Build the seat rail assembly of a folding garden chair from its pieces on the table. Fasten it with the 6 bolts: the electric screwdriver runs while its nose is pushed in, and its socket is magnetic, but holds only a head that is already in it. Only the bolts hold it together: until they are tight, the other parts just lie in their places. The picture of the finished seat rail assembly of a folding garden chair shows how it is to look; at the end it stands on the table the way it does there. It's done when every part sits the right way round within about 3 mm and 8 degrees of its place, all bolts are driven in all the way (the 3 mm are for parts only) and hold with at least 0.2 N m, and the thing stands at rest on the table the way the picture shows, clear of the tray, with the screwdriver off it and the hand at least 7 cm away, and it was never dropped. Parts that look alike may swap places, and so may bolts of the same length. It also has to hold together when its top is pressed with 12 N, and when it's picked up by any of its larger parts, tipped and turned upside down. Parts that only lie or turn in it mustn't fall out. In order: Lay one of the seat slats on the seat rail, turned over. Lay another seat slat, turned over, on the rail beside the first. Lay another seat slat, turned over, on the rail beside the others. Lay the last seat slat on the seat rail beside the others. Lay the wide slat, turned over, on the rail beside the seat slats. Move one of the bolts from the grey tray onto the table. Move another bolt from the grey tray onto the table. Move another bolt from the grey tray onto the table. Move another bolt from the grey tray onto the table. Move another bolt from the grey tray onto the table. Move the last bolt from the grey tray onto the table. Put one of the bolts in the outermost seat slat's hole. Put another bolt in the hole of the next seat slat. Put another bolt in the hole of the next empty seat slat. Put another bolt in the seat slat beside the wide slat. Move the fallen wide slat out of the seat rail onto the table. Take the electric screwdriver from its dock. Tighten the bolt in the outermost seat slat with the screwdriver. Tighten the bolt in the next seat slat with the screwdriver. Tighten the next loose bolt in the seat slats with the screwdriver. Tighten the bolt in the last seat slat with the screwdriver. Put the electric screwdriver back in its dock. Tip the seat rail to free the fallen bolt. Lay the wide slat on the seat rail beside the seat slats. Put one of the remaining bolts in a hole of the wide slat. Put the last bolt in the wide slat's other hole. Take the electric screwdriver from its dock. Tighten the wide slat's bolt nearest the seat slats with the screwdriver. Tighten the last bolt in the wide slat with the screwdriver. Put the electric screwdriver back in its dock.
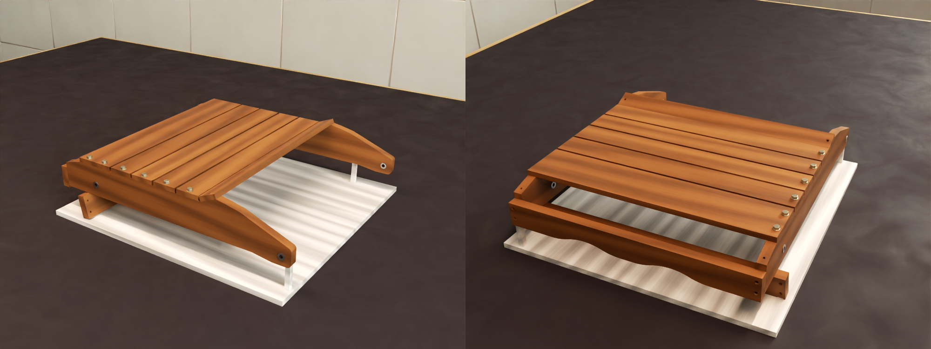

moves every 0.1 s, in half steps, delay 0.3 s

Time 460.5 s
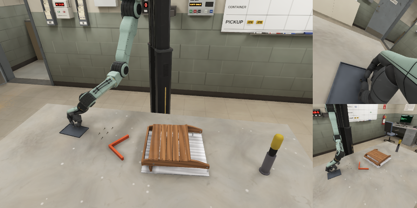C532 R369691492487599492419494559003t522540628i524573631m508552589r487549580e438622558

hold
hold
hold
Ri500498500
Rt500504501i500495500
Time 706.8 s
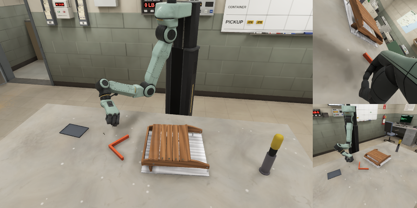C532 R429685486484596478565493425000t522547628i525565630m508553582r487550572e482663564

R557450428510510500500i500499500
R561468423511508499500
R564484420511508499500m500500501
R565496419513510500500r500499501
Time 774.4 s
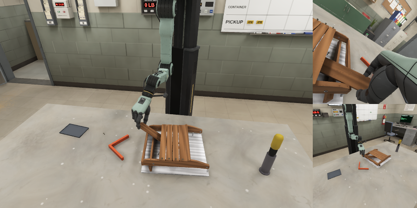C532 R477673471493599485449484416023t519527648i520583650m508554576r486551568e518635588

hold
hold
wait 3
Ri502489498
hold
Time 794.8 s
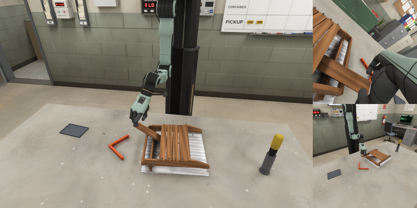C532 R475668468484599499457492410030t521522629i522590630m508553589r487549580e515634578

R496520499
R496516499
R497510500
hold
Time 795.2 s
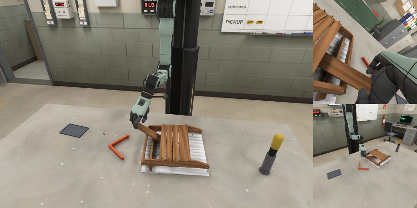C532 R475672468484599499457492410030t521522629i522590630m508553589r487549580e515634579

hold
hold
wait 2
Rt501504500i501497500
Rt501505500i501495500
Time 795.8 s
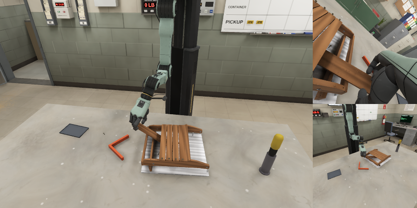C532 R474674468484599499457492410030t521522629i522590630m508553589r487549580e515634579

hold
Rt500500499i499500500
Rt500503499i500497499m500500499r500500499
Rt500507498i501494498m500500496r500500496
Rt500508498i501492497
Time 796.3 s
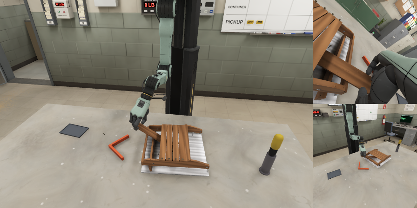C532 R474674468484599499457492410025t522525629i523587630m508553589r487549580e515634579

Rm500500496r500500496
Rt501508498i501491497m500500496r500500497
Ri501492498m500500496r500500497
Rt500505500i500496500m500500496r500501497
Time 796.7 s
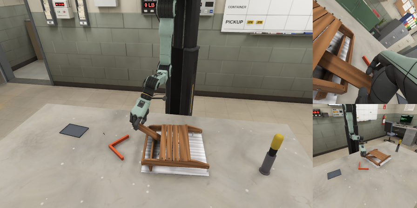C532 R474674468484599499457492410024t522526628i522586630m508553586r487549576e515634579

Rt500504500i500497500m500500496r500501497
Rt500504500i500496500m500500496r500501497
Rt500504499i500496500m500500497r500501497
Rt500504499i500495500m500501498r500501497
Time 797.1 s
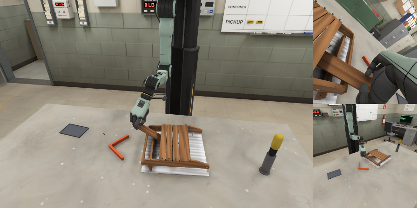C532 R474674468484599499457492410011t523535627i524577628m508553580r487549572e515634579

Rt500504499m500501498r500501498
Rt500504500i500496500m500501499r500501499
Rt500504500i500496500
Rt500504500i500496500
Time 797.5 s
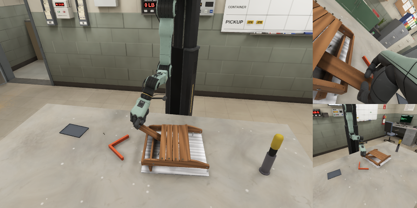C532 R474674468484599499457492410004t523540626i524572628m508553577r487551569e515634579

Rt500505499i500496499
Rt500505499i500496499
Rt500504499i500496499
Rt500503500i500497500
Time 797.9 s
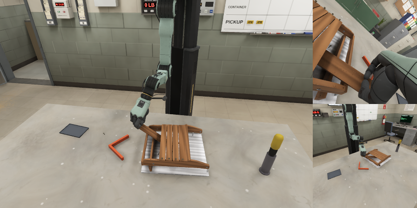C532 R474674468484599499457492410000t523545626i525567628m508554576r487551568e515634579

Rt500503500i500497500
Rt500504499i500497500
Rt501504499i501496500
Rt501505498i501496499
hold
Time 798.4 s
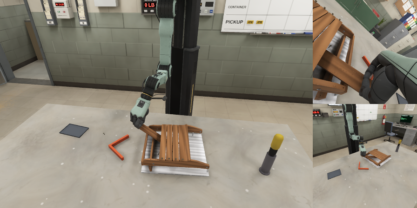C532 R474674468484599499457492410000t523549626i525563627m508554576r487551568e515634579

Rt500506498i500496498
hold
Rt501505498
Ri501495498
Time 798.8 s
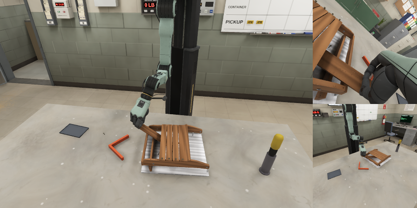C532 R474674468484599499457492410000t523550627i526562628m508554576r487551568e515634579

Ri501495498
hold
Rt502505498
hold
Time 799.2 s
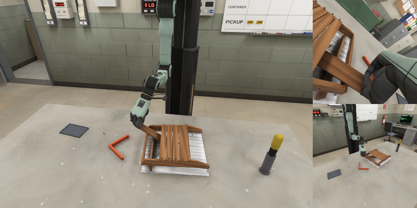C532 R474674468484599499457492410000t522551626i526562629m508554576r487551568e515634579

hold
hold
hold
hold
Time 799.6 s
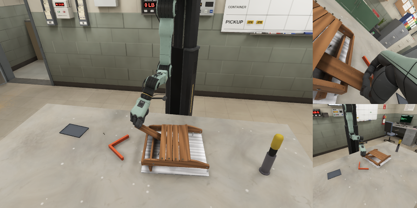C532 R474674468484599499457492410000t522551626i526561629m508554576r487551568e515634579

hold
Ri501495497
hold
hold
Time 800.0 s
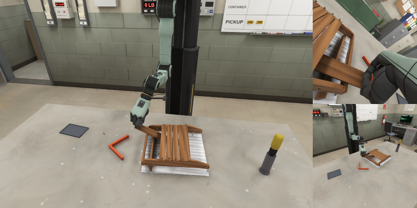C532 R474674468484599499457492410000t522551626i526561629m508554576r487551568e515634579

Rt502506498i501494497
Rt503512494i502488493m500500501r500500501
Rt504515491i503485490
Rt503514493i502486492r499500500
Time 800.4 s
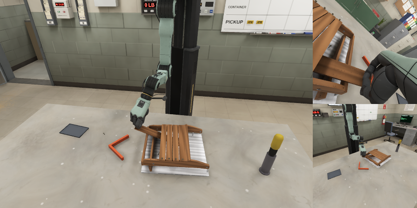C532 R474674468484599499457492410000t522551626i526561629m508554576r487551568e515634579

Rt504509496i502491495r500500501
Rt504507498i501494497m500499501r500499501
Rt504498503i500502501m500499504r500499504
Rt504496504i499504502m500499507r500498506
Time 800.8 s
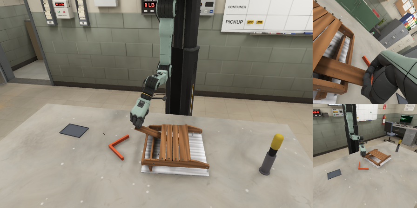C532 R474674468484599499457492410000t520553626i526560629m508554577r486551568e515634579

Rm499499508r500498507
Rt504509496i501492495r500499504
Rt504515491i503486490m500500499r500500499
Rt502511494i502489493m500500496r500500497
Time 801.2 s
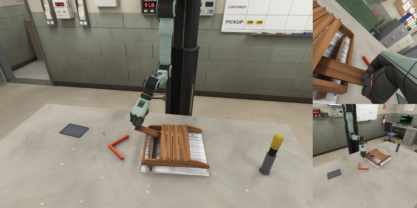C532 R474674468484599499457492410000t519551628i525562631m508553581r486550572e515634579

Rt502506496i501494496r500501497
Rt502503499i499497499m500500499
Rt503499501i498501500m500500502r500500501
Rt504504499i501496498
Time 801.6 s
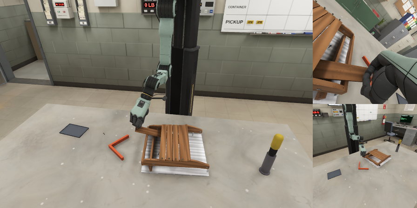C532 R474674468484599499457492410000t520553627i527560629m508553583r486549574e515634579

Rt504508496i502492495m500500501
Rt503511494i502490493m500500498r500500499
Rt503506498i500495497r500501498
Rt502501500i498499500m500500499r500500499
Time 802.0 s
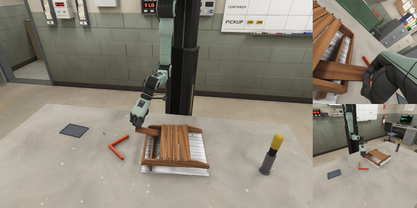C532 R474674468484599499457492410000t520551628i525562630m508552583r486549574e515634579

Rm500500502r500500501
Ri500498499m500500503r500499503
Rt504508496i502493495m500500501r500500501
Rm500500499
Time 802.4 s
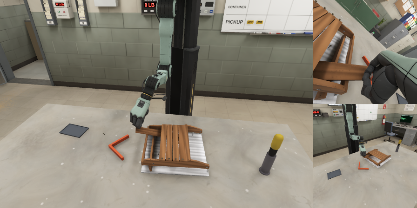C532 R474674468484599499457492410000t520553627i526561630m508552582r486550573e515634579

Rm500500498r500501498
hold
hold
Rt502506497i499494497
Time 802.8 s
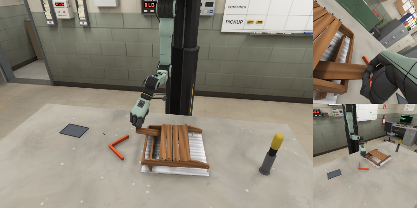C532 R474674468484599499457492410000t521552628i527561630m508552584r486549575e515634579

hold
Rt503505498
Rt503505498i501495497
hold
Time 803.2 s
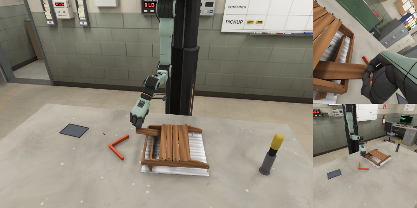C532 R474674468484599499457492410000t520553627i526561630m508552582r486550573e515634579

Rt503505498
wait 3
Rt503506498i501494497
Rt503506497i501494496
Rt503504498i501496497
Rr500500501
Rt504509496i502492495r500499500
Rt504511495i502490494m500500499r500500499
Rt503507497i500493496
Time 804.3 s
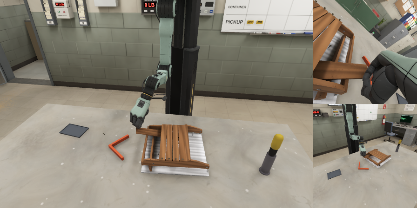C532 R474674468484599499457492410000t520552627i526561630m508552582r486550573e515634579

Rt502500500i498500500m500501500r500500501
Rt502499501i499500500m500500503r500499503
Rt504504499i501496498
Rt504511495i502490494m500500501r501500500
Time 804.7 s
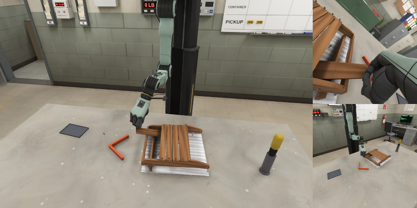C532 R474674468484599499457492410000t520553627i526560630m508552582r486550572e515634579

Rm500500498r500501498
Rt502504498i500496498
Rt502500500i500499500m500500501r500500501
Ri500499499m500500503r500499503
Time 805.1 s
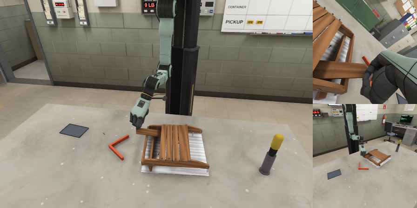C532 R474674468484599499457492410000t521552628i526561630m508553584r486549575e515634579

Rt502505498i501495497
Rt502509495i502492494m500500499r500500499
Rt502509495i502491494
Rt502507496i501493495m500500497r500501498
Rt502508495i501492495r500500498
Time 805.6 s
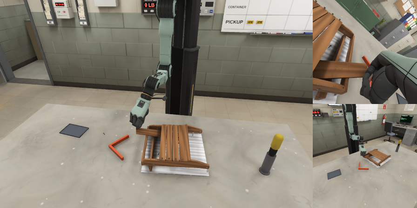C532 R474674468484599499457492410000t522551628i525562631m508553585r486549576e515634579

Ri502491495r500500499
Rt503509495m500500499r500500499
Ri501492495
Rt501505497i499496497
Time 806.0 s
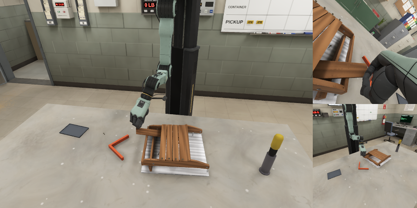C532 R474674468484599499457492410000t521552628i525562630m508553582r487549573e515634579

Rt501504498i499496498m500500501r500500501
Rt502507496i501493496
Rt502508496
Rt502507496
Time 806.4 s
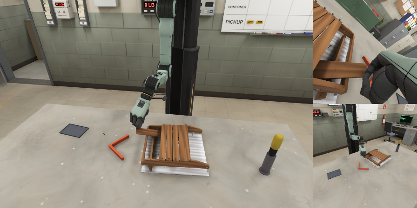C532 R474674468484599499457492410000t521551628i525562630m508553582r487550573e515634579

hold
Ri501494496
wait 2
Rt503508496i502492496r500500499
Ri502492495m500500499
Rt502507496i501493496
Rt501504498i499496498m499500500
Rt502505497i500495497m500500501r500500501
Rt502505497
Rm500500501
